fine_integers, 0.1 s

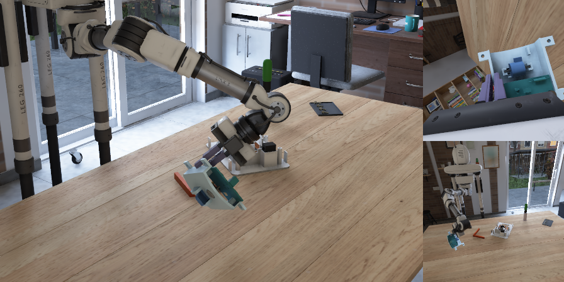R 746 -99 181, -55 -55 -63, 55 32 -77, 6. Base. Camera 1574 -1134 779, -57 73 -37, 79 61 0
74577,-9928,18109,-11916,-23293,11960,553,0,0,0

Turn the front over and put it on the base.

74257,-8698,18302,-15634,-22480,13502,0,-7,2,-1
